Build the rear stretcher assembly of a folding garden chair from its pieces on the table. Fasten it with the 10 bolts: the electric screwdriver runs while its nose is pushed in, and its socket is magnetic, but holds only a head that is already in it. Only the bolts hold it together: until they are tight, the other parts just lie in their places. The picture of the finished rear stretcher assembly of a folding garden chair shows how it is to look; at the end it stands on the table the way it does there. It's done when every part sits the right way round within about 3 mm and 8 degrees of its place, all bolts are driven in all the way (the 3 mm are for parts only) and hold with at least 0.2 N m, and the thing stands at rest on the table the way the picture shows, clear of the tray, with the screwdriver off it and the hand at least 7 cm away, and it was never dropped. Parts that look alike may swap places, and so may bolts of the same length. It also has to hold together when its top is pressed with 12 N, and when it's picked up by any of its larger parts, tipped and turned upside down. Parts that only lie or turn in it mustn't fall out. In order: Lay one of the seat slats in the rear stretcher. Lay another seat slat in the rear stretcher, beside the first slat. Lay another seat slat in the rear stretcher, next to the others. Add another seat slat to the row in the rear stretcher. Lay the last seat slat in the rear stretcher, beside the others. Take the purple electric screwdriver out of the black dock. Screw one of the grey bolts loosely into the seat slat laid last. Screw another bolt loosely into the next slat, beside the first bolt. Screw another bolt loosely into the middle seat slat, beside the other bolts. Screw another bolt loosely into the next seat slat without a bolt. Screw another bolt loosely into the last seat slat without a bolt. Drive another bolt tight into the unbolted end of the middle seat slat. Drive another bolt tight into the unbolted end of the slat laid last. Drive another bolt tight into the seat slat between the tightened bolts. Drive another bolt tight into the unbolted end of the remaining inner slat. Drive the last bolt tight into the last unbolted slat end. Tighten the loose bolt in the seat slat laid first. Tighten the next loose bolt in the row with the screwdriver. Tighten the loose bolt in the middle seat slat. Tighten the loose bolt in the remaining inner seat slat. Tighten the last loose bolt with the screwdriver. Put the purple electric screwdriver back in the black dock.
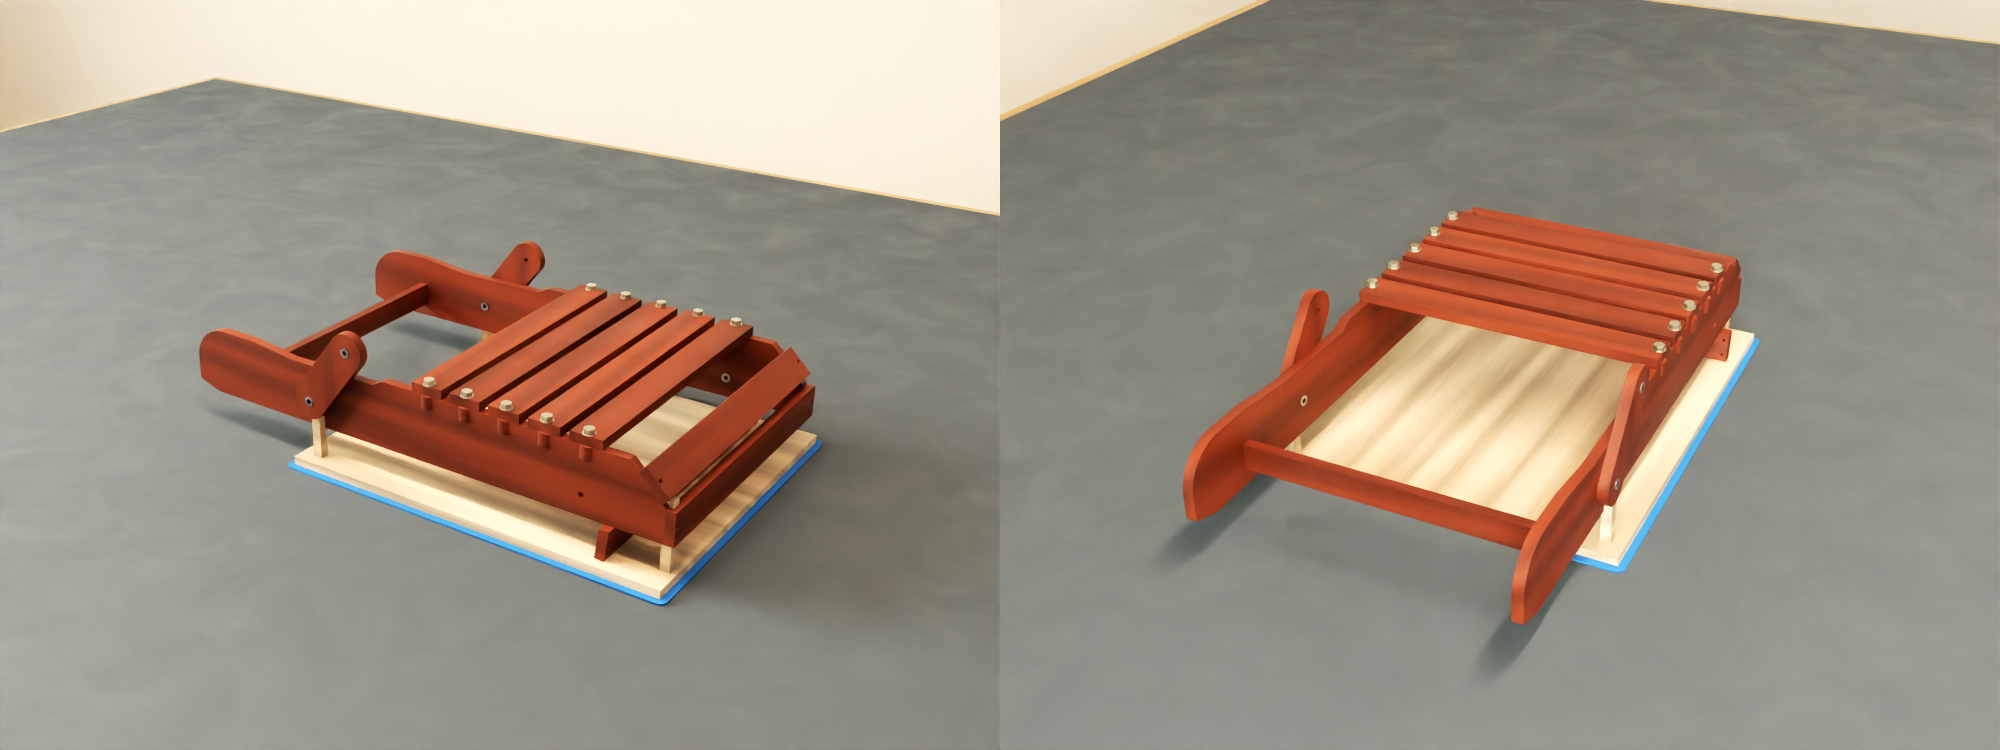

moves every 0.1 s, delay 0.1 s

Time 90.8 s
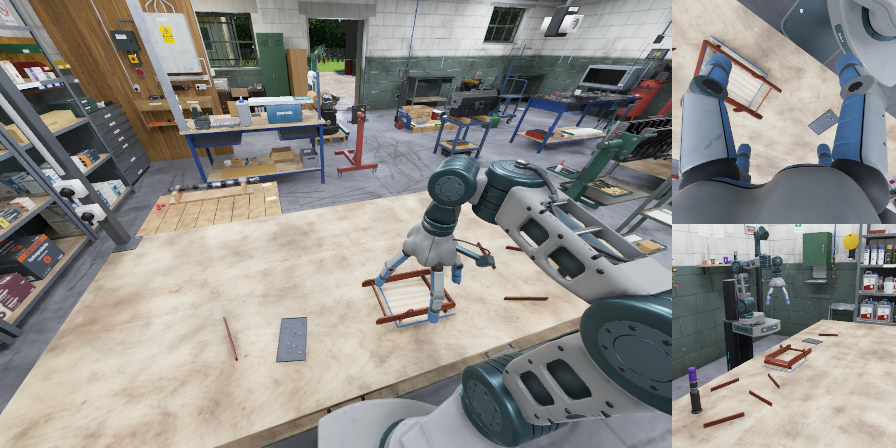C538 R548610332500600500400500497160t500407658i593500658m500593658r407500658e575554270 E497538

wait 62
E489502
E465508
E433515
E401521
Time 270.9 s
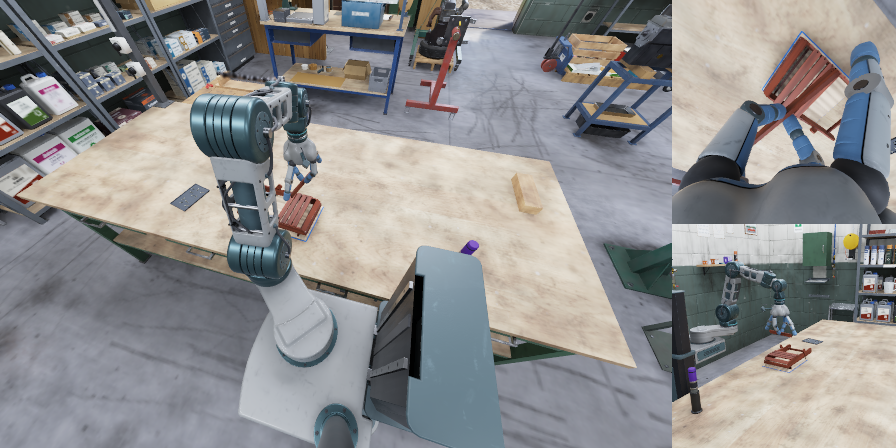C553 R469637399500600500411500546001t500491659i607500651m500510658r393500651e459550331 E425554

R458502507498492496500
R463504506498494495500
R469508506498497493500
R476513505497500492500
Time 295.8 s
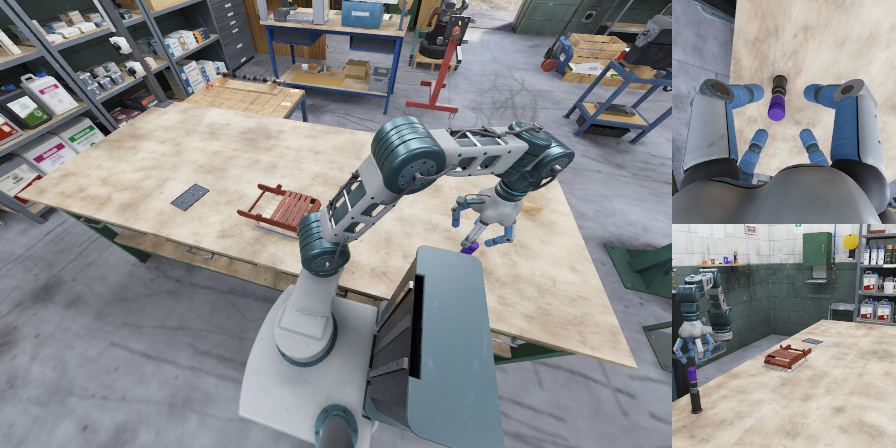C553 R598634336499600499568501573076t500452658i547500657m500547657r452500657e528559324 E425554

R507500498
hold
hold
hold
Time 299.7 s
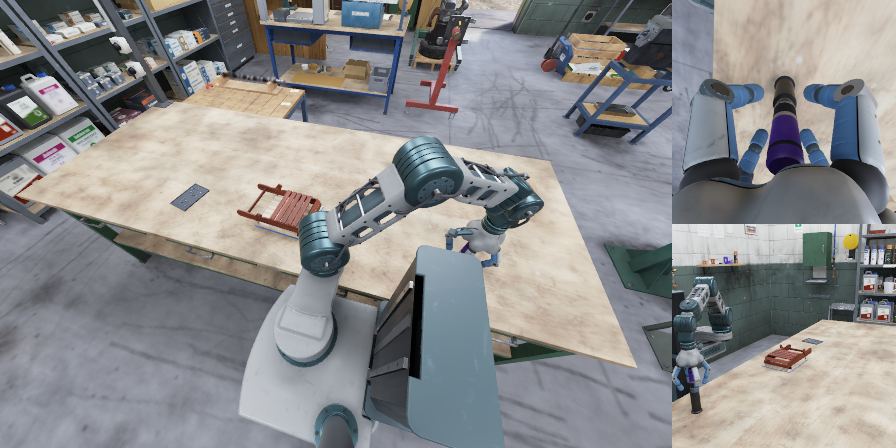C553 R602663333499600500568501573076t500452658i547500657m500547657r452500657e538567324 E425554

R500509500
R500506500
hold
hold
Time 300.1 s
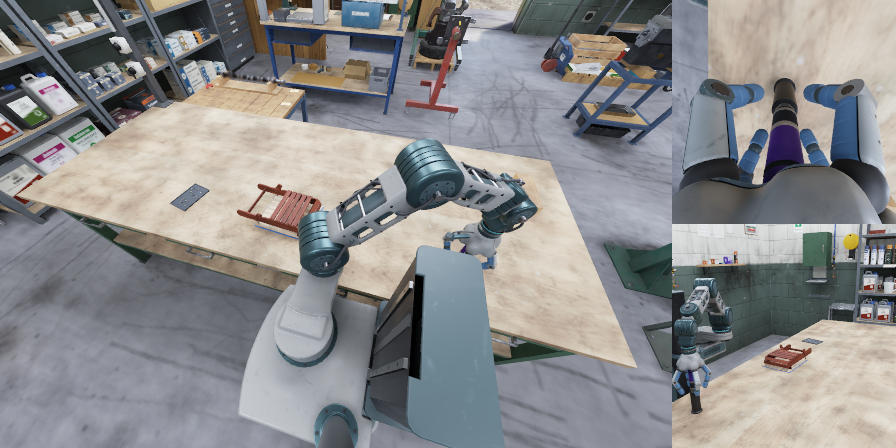C553 R602667333499600500568501573076t500452658i547500657m500547657r452500657e539569324 E425554

Rt500503500i498500500m500498500r502500500
Rt500505500i495500500m500495500r505500500
Rt500505500
Rt500505500i495500500m500495500r505500500
Rt500505500i495500500m500495500r505500500
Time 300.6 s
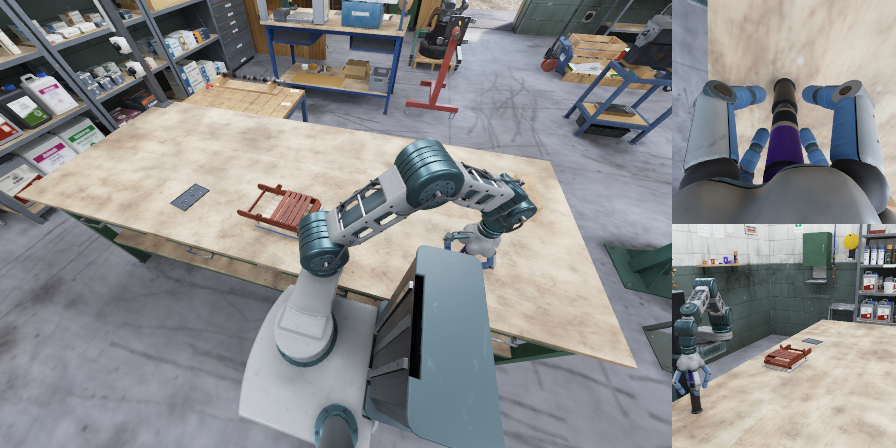C553 R602667333500600500568501573068t500457658i544500657m500544657r456500657e539569324 E425554

Rt500505500i495500500m500495500r505500500
Rt500505500i495500500m500495500r505500500
Rt500505500i495500500m500496500r504500500
Rt500505500i495500500m500496500r504500500
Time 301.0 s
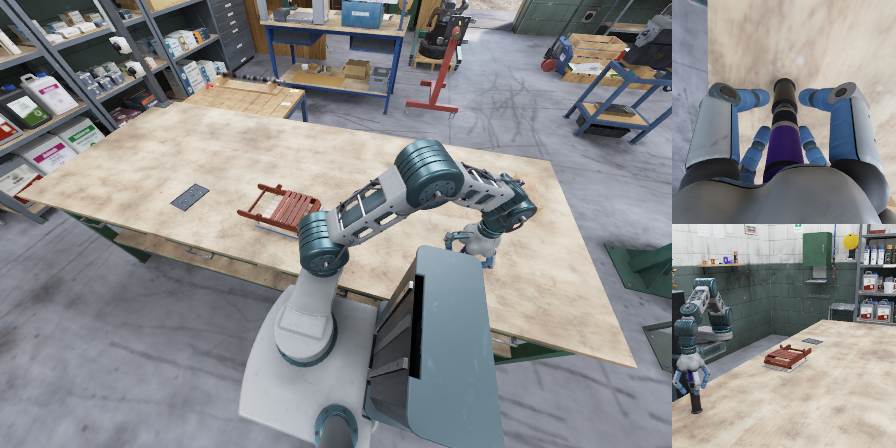C553 R602667333500600500568501573057t500462658i538500657m500538657r461500657e539569324 E425554

Rt500505500i495500500m500496500r504500500
Rt500505500i495500500m500496500r504500500
Rt500505500i495500500m500496500r504500500
Rt500505500i496500500m500496500r504500500
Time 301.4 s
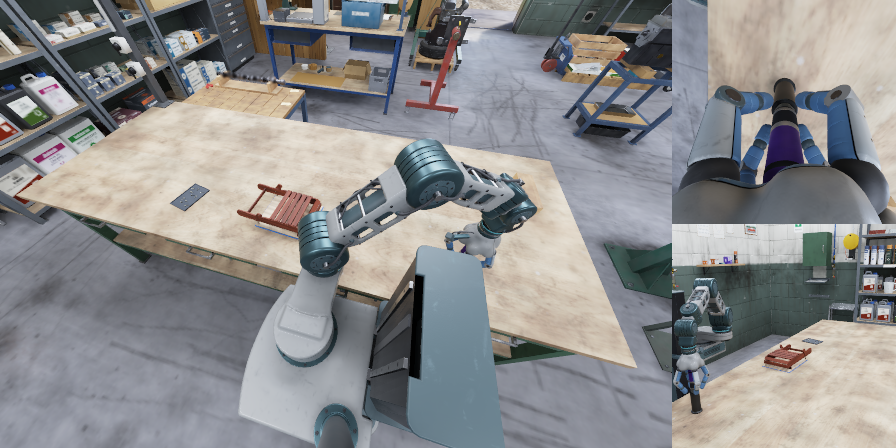C553 R602667333500600500568501573046t500469658i533500657m500534657r466500657e539569324 E425554

Rt500505500i495500500m500496500r504500500
Rt500505500i496500500m500496500r504500500
Rt500505500i496500500m500496500r504500500
Rt500505500i495500500m500496500r504500500
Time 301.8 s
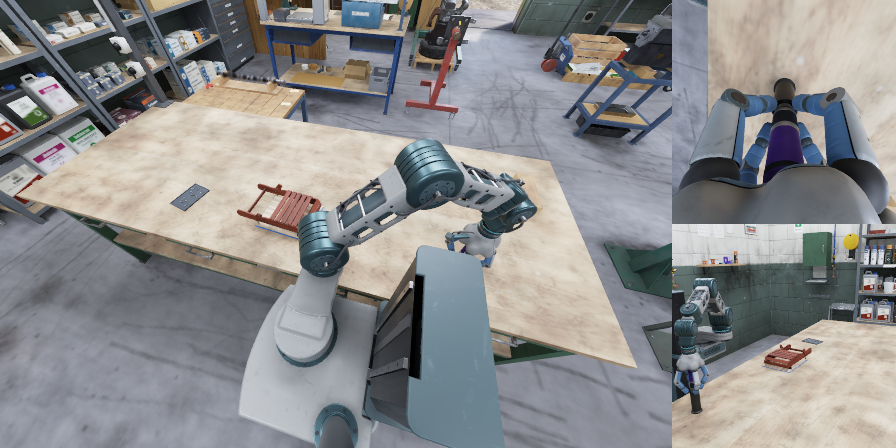C553 R602667333500600500568501573036t500475658i527500657m500529657r470500657e539569324 E425554

Rt500501500m500501500r499500500
Rt500503499i498500499m500498499r502500499
Rt500514493i481500490m500481491r519500491
Rt500525486i466500479m500465480r535500480
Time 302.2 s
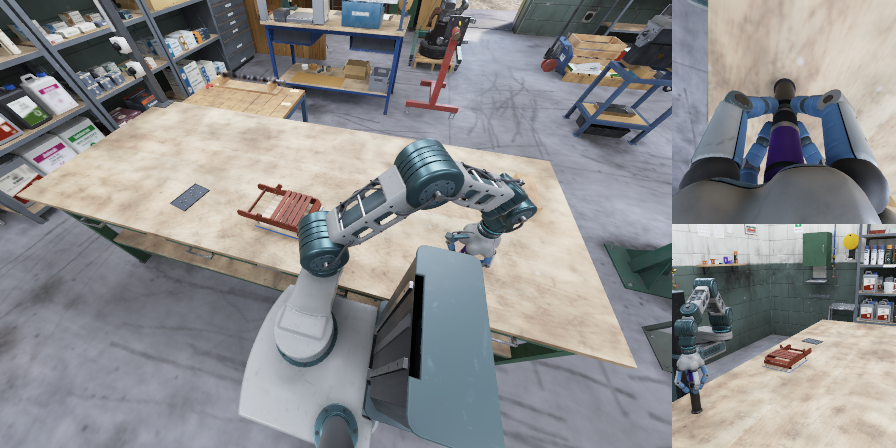C553 R602667333500600500568501573032t500477658i525500658m500527657r472500657e539569324 E425554

Rt500529481i459500471m500461473r539500473
Rt500527483m500462474r535500476
Ri462500473
hold
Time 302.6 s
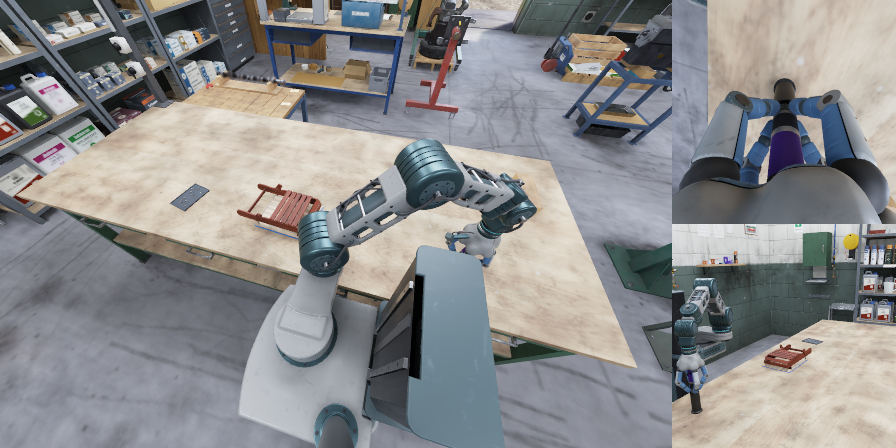C553 R602667333500600500568500573023t500480656i522500656m500522655r479500655e539569324 E425554

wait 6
R500496500
R500492500
R499486500
R499480501
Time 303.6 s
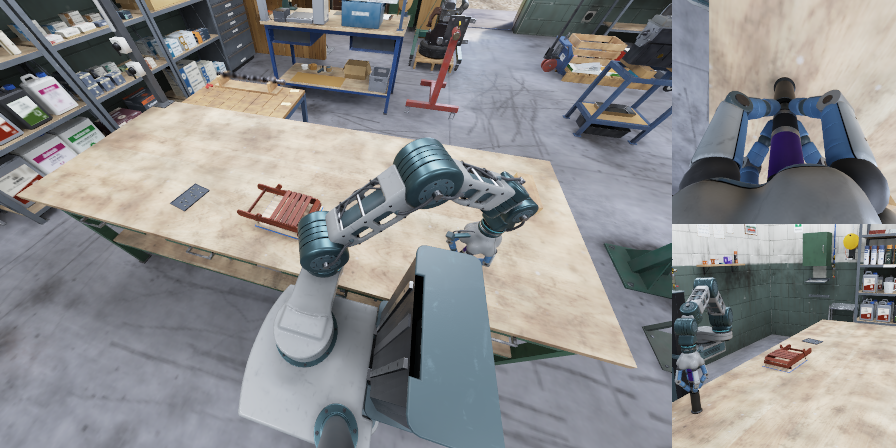C553 R602665333500600500568500573023t500480656i522500656m500523655r479500655e538568324 E425554

R499473501m501463474
R500468501m501463474
R499465500t500526484m501463474
R499466500m501463474
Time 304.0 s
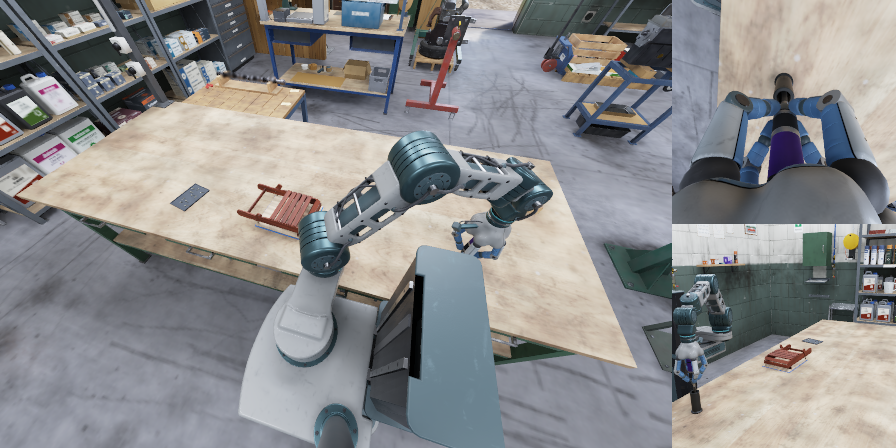C553 R602653334500600500568500573023t500480656i522500656m500523655r479500655e535565324 E425554

R499470499m501463474
R500476499m501463474
R501483499i462499473m501462474
R501488500i462499473m501462473
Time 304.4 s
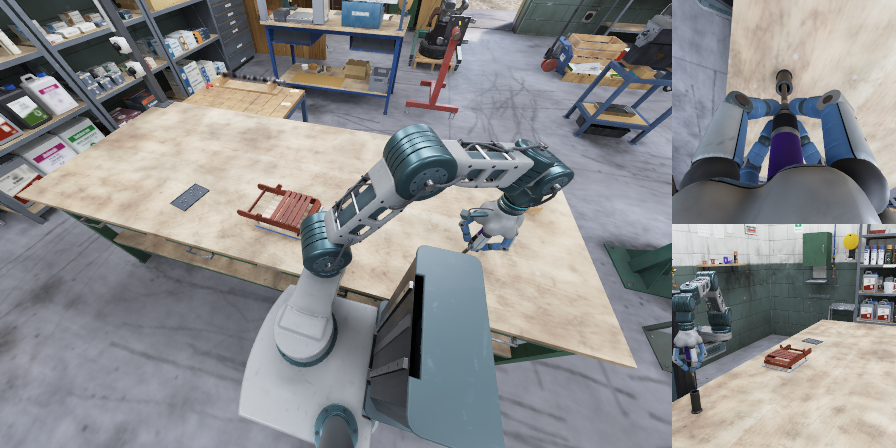C553 R602641333500600500568500573023t500480656i522500656m500523655r479500655e532561323 E425554

R501493500i462499473m501462473
Ri462499473m501462473
Ri462499473m501462473
Ri462499473m501462473r535499475
Ri462499473m501462473r535499475
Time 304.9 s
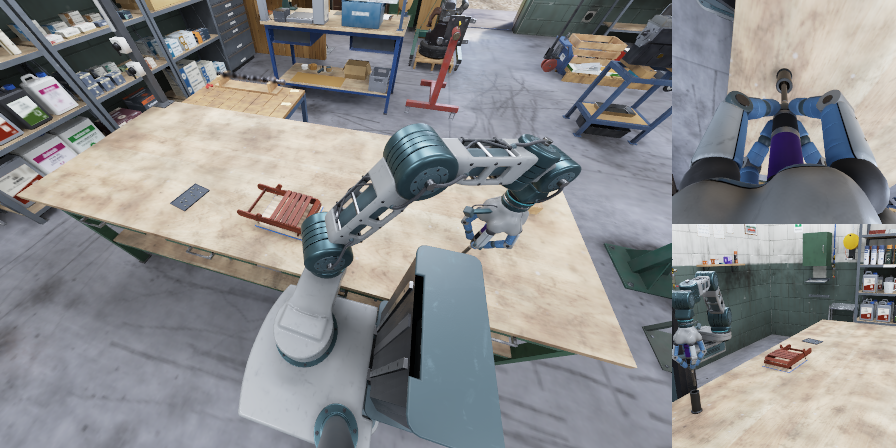C553 R602639333500600500568501573023t500480656i522500656m500523655r479500655e532561323 E425554

Ri462499473m501462473r535499475
Ri462499473m501462473r535499475
Ri462499473m501462473r535499475
Ri462499473m501462473r535499475
Ri462499473m501462473r535499475
Ri462499473m501462473r535499475
Ri462499473m501462473r535499475
Ri462499473m501462473r535499475
Ri462499473m501462473r535499475
Ri462499473m501462473r535499475
Rt500525485i462499473m501462473r535499475
Ri462499473m502462473r535499475
Ri462499474m502462473r535499475
Ri462499474m502462473r535499475
Ri462499474m502462473r535499475
Ri462499474m502462473r535499475
Ri462499474m502462473r535499475
Ri462499474m502462473r535499475
Ri462499474m502462473r535499475
Ri462499474m502462473r535499475
Ri462499474m502462473r535499475
Ri462499474m502462473r535499475
Ri462499474m502462473r535499475
Ri462499474m502462473r535499475
Ri462499474m502462473r535499475
Ri462499474m502462473r535499475
Ri462499474m502462473r535499475
Ri462499473m502462472r535499474
Ri462498473m502462472r535499474
Ri462498474m502462473r535499475
Ri462498474m502462473r535499475
Ri462498474m502462473r535499475
Ri462498474m502462473r535499475
Ri462498474m502462473r535498475
Ri462498474m502462473r535498475
Ri462498473m502462472r535498474
Ri462498473m502462472r535498474
Ri462498474m502462473r535498475
Ri462498474m502462473r535498475
Ri462498473m502462472r535498474
Ri462498473m502462472r535498474
Ri462498473m502462472r535498474
Ri462498473m502462472r535498474
Ri462498473m502462472r535498474
Ri462498473m502462472r535498474
Ri462498473m502462472r535498474
Ri462498473m502462472r535498474
Ri462498473m502462472r535498474
Ri462498473m503462472r535498475
Rt501525486i462498473m503462472r535498475
Rt501525486i462498473m503462472r535498475
Rt501525486i462498473m503462472r535498475
Ri462498473m503462472r535498474
Rt501525485i462498473m503462472r535498474
Rt501525485i462498473m503462472r535498475
Ri462498473m503462472r535498475
Rt501525486i462498473m503462472r535498475
Rt501525486i462498473m503462472r535498475
Rt501525486i462498473m503462472r535498475
Ri462498473m503462472r535498475
Ri462498473m503462472r535498475
Ri462498473m503462472r535498475
Ri462498473m503462472r535498475
Ri462498473m503462472r535498475
Rt501525486i462498473m503462472r535498475
Rt501525486i462498473m503462472r535498475
Rt501525486i462498473m503462472r535498475
Rt501525486i462498473m503462472r535498475
Rt501525486i462498473m503462472r535498475
Rt501525486i462498473m503462472r535498475
Rt501525486i462498473m503462472r535498475
Rt501525486i462498473m503462472r535498475
Rt501525486i462498473m503462472r535498475
Rt501525486i462498473m503462472r535498475
Rt501525486i462498473m503462472r535498475
Rt501525486i462498473m503462472r535498475
Rt501525486i462498473m503462472r535498475
Rt501525486i462498473m503462472r535498475
Rt501525486i462498473m503462472r535498475
Rt501525486i462498473m503462472r535498475
Rt501525486i461498473m503462472r535498475
Rt501525486i461498473m503462472r535498475
Rt501525486i461498473m503462472r535498475
Rt501525486i461498473m503462472r535498475
Rt501525486i461498473m503462472r535498475
Rt501525486i461498473m503462472r535498475
Rt501525486i461498473m503462472r535498475
Rt501525486i461497473m503462472r535498475
Rt501525486i461497473m503462472r535498475
Rt501525486i461497473m503462472r535498475
Rt501525486i461497473m503462472r535497475
Rt501525486i461497473m503462472r535497475
Rt501525486i461497473m503462472r535497475
Rt501525486i461497473m503462472r535497475
Rt501525486i461497473m503462472r535497475
Rt501525486i461497473m503462472r535497475
Rt501525486i461497473m503462472r535497475
Rt501525486i461497472m503462472r535497475
Rt501525486i461497472m503462472r535497475
Rt501525486i461497472m503462472r535497475
Rt501525486i461497473m503462472r535497475
Rt501525486i461497472m503462472r535497475
Rt501525486i461497472m503462472r535497475
Rt501525486i461497472m503462472r535497475
Rt501525486i461497472m504462472r535497475
Rt501525486i461497472m504462472r535497475
Rt501525486i461497472m504462472r535497475
Rt501525486i461497472m504462472r535497475
Rt501525486i461497472m504462472r535497475
Rt501525486i461497472m504462472r535497475
Rt501525486i461497472m504462472r535497475
Rt501525486i461497472m504462472r535497475
Rt501525486i461497472m504462472r535497475
Rt501525486i461497472m504462472r535497475
Rt501525486i461497472m504462472r535497475
Rt501525486i461497472m504462472r535497475
Rt501525486i461497472m504462472r535497475
R499497500t501525486i461497472m504462472r535497475
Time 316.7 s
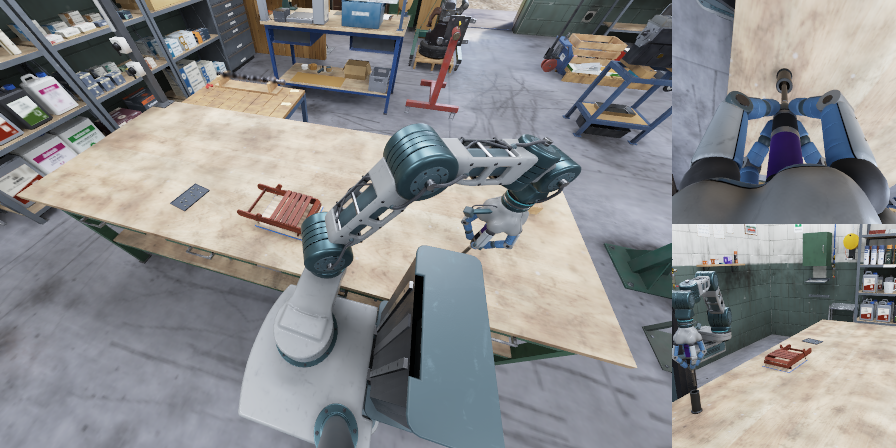C553 R602639333500600500568501573023t500480656i522500656m500522655r479500655e532561323 E425554

R499494499t501525486i461497472m504462472r535497475
R500489499t501525486i461497472m504462472r535497475
R501485499t501525486i461497472m504462472r535497475
R501484500t501525486i461497472m504462472r535497475
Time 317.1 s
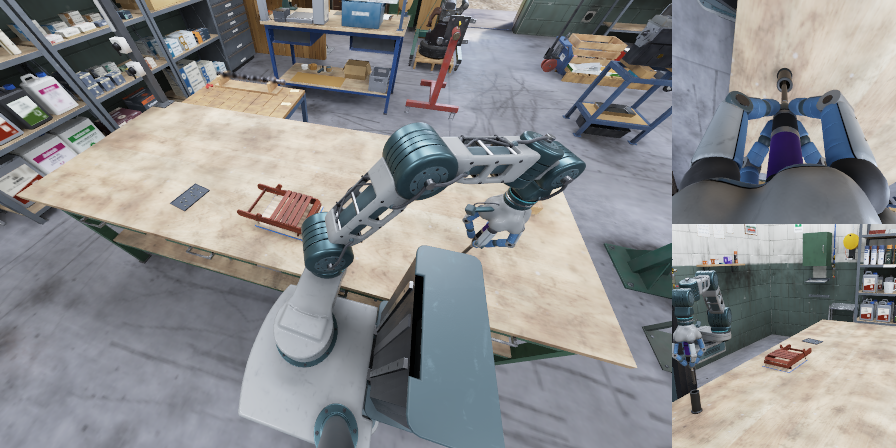C553 R602636333500600500568501573023t500480656i522500656m500522655r479500655e532561323 E425554

R500484501t501525486i461497472m504462472r535497475
R500486501t501525486i461497472m504462472r535497475
R500489500t501525486i461497472m504462472r535497475
R500494500t501525486i461497472m504462472r535497475
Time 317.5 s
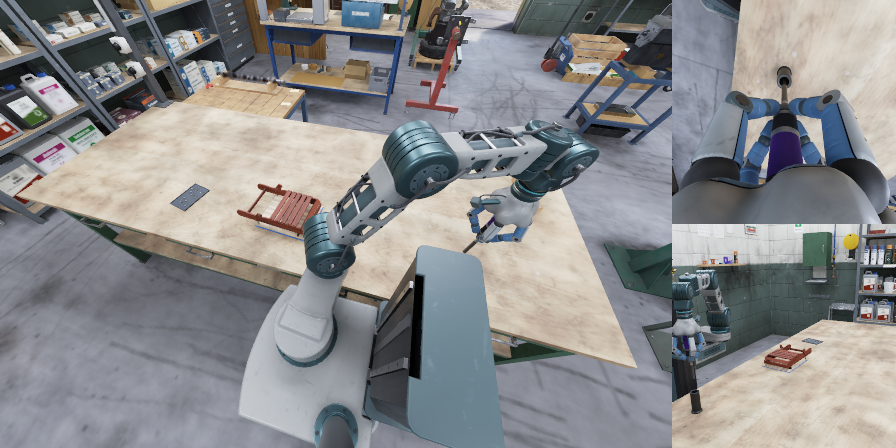C553 R602630333500600500568501573023t500480656i522500656m500522655r479500655e532560323 E425554

R499497500t501525486i461497472m504462472r535497475
Rt501525486i461497472m504462472r535497475
R500499500t501525486i461497472m504462472r535497475
Rt501525486i461497472m504462472r535497475
Rt501525486i461497472m504462472r535497475
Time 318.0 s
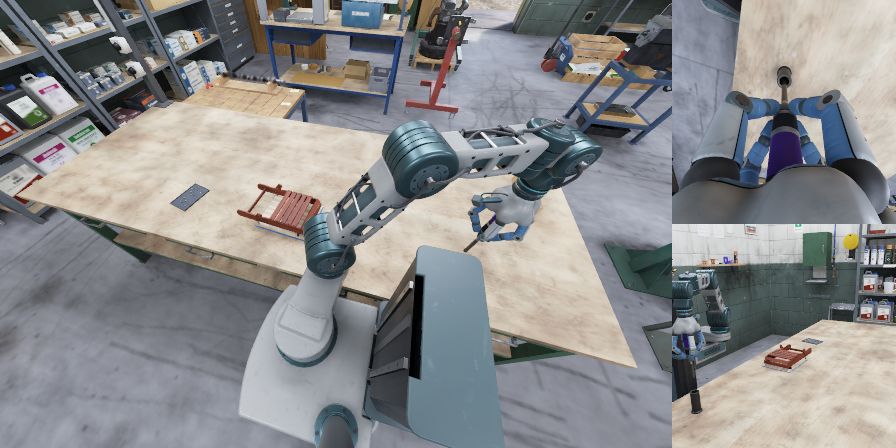C553 R602629333500600500568501573023t500480656i522500656m500522655r479500655e531559322 E425554

Rt501525486i461497472m504462472r535497475
Rt501525486i461497472m504462472r535497475
Rt501525486i461497472m504462472r535497475
Rt501525486i461497472m504462472r535497475
Rt501525486i461497472m504462472r535497475
Rt501525486i461497472m504462472r535497475
Rt501525486i461497472m504462472r535497475
Rt501525486i461497472m504462472r535497475
Rt501525486i461497472m504462472r534497475
Rt501525486i461497472m504462472r534497475
Rt501525486i461497472m504462472r534497475
Rt501525486i461497472m504462472r534497475
Rt501525486i461497472m504462472r534497475
Rt501525486i461497472m504462472r534497475
Rt501525486i461497472m504462472r534497475
Rt501525486i461497472m504462472r534497475
Rt501525486i461496472m504462472r534497475
Rt501525486i461496472m504462472r534496475
Rt501525486i461496472m504462472r534496475
Rt501525486i461496472m504462472r534496475
Rt501525486i461496472m504462472r534496475
Rt501525486i461496472m504462472r534496475
Rt501525486i461496472m504462472r534496475
Rt501525486i461496472m504462472r534496475
Rt501525486i461496472m504462472r534496475
Rt501525486i461496472m504462472r534496475
Rt501525486i461496472m504462472r534496475
Rt501525486i461496472m504462472r534496475
Rt501525486i460496472m504462472r534496475
Rt501525486i460496472m504462472r534496475
Rt501525486i460496472m504462472r534496475
Rt501525486i461496472m504462472r534496475
Rt501525486i461496472m504462472r534496475
Rt501525486i460496472m504462472r534496475
Rt501525486i460496472m504462472r534496475
Rt501525486i460496472m505462472r534496475
Rt501525486i460496471m505462472r534496475
Rt501525486i460496471m505462472r534496475
Rt501525486i460496471m505462472r534496475
Rt501525486i461496472m505462472r534496475
Rt501525486i461496472m505462472r534496475
Rt501525486i460496471m505462472r534496475
Rt501525486i460496471m505462472r534496475
Rt501525486i460496471m505463472r534496475
Rt501525486i461496472m505463472r534496475
Rt501525486i461496472m505463472r534496475
Rt501525486i460496471m505463472r534496475
Rt501525486i460496471m505463472r534496475
Rt501525486i460496471m505463472r534496475
Rt501525486i461496472m505463472r534496475
Rt501525486i461496472m505463472r534496475
Rt501525486i460496471m505463472r534496475
Rt501525486i460496471m505463472r534496475
Rt501525486i460496471m505463472r534496475
Rt501525486i461496472m505463472r534496475
Rt501525486i461496472m505463472r534496475
Rt501525486i460496471m505463472r534496475
Rt501525486i460496471m505463472r534496475
Rt501525486i460496471m505463472r534496475
Rt501525486i461496472m505463472r534496475
Rt501525486i461496472m505463472r534496475
Rt501525486i460496471m505463472r534496475
Rt501525486i460496471m505463472r534496475
Rt501525486i460496471m505463472r534496475
Rt501525486i461496472m505463473r534496475
Rt501525486i461496472m505463473r534496475
Rt501525486i460496472m505463473r534496475
Rt501525486i460496471m505463472r534496475
Rt501525486i460496471m505463472r534496475
Rt501525486i461496472m505463473r534496475
Rt501525486i461495472m505463473r534496475
Rt501525487i460495472m505463473r534495475
Rt501525486i460496471m505463473r534495475
Rt501525486i460495472m505463473r534495475
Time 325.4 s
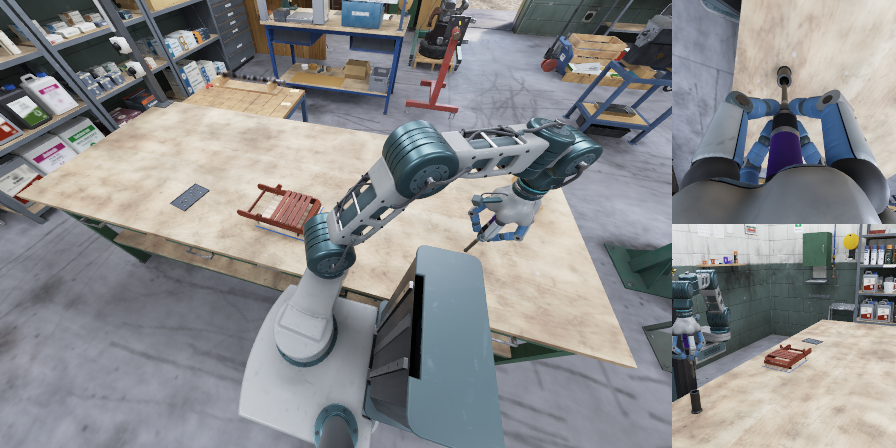C553 R602629333500600500568501573023t500480656i522500656m500522655r479500654e532559322 E425554

Rt501525486i461495472m505463473r534495475
Rt501525486i461495472m505463473r534495475
Rt501525486i460495472m505463473r534495475
Rt501525486i460495471m505463473r534495475
Rt501525486i460495472m505463473r534495475
Rt501525486i461495472m505463473r534495475
Rt501525486i461495472m505463473r534495475
Rt501525486i460495472m505463473r534495475
Rt501525486i460495471m505463473r534495475
Rt501525486i460495472m505463473r534495475
Rt501525486i461495472m505463473r534495475
Rt501525486i461495472m505463473r534495475
Rt501525486i460495472m505463473r534495475
Rt501525486i460495472m505463473r534495475
Rt501525486i460495472m505463473r534495475
Rt501525486i461495472m505463473r534495475
Rt501525486i461495472m505463473r534495475
Rt501525486i460495472m505463473r534495475
Rt501525486i460495471m505463473r534495475
Rt501525486i460495472m505463473r534495475
Rt501525486i461495472m505463473r534495475
Rt501525486i461495472m505463473r534495475
Rt501525486i460495472m505464473r534495475
Rt501525486i460495471m505464473r534495475
Rt501525486i460495472m505464473r534495475
Rt501525486i461495472m505464473r534495475
Rt501525485i461495472m505464473r534495475
Rt501525486i461495472m506464474r534495475
Rt501525486i460495472m506464474r534495475
Rt501525486i460495472m506464474r534495475
Rt501525486i460495472m506464474r534495475
Rt501525486i461495472m506464474r534495475
Rt501525486i461495472m506464474r534495475
Rt501525486i461495472m506464474r534495475
R497500500501500498500t501525486i460495472m506464474r534495475
R492502499502500492500t501525486i460495472m506464474r534495475
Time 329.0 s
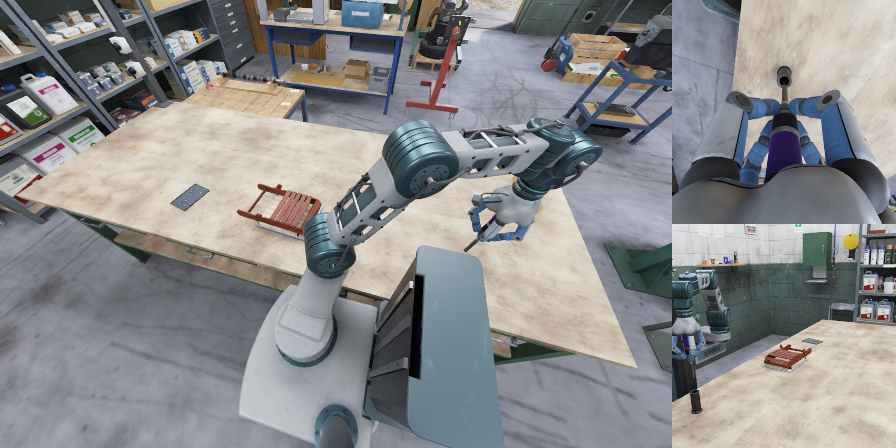C553 R602629333500600500568501573023t500480656i522500656m500522655r479500654e532559322 E425554

R491505498501501490500t501525486i461495472m506464474r534495475
R496507499t501525486i461495472m506464474r534495475
R503512499500500499500t501525486i461495472m506464474r534495475
R505517499t501525486i460495472m506464474r534495475
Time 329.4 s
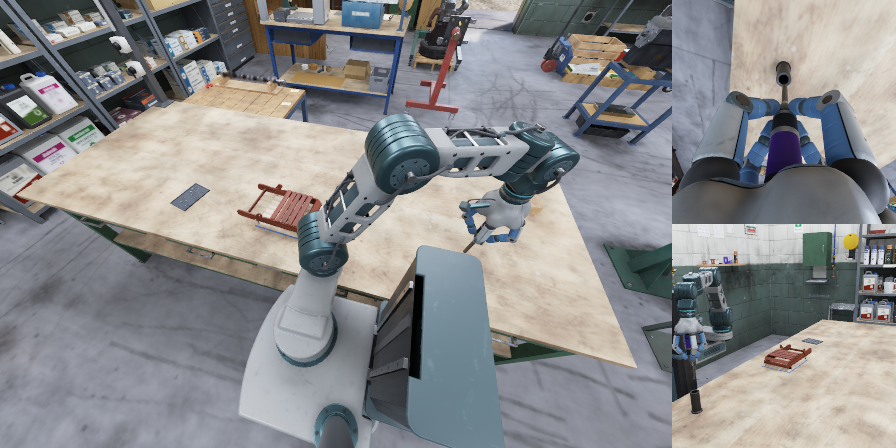C553 R601632333510600501568493573023t500480656i522500656m500522655r479500654e524557323 E425554

R503520499t501525486i460495472m506464474r534495475
R501522500t501525486i461495472m506464474r534495475
R500524500t501525486i461495472m506464474r534495475
R500523500t501525486i461495472m506464474r534495475
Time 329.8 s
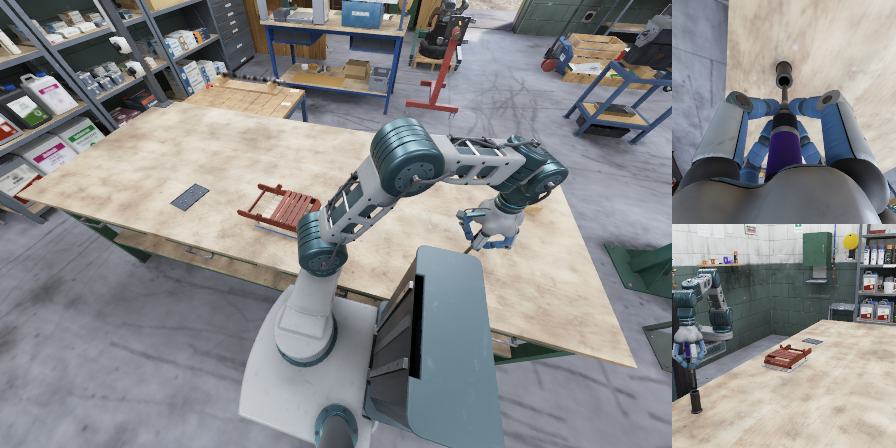C553 R602640333509600501568493573023t500480656i522500656m500522655r479500654e526559323 E425554

R499522500t501525486i461495472m506464474r534495475
R500523500t501525486i461495472m506464474r534495475
R500523500t501525486i461495472m506464474r534495475
R499524500t501525486i461495472m506464474r534495475
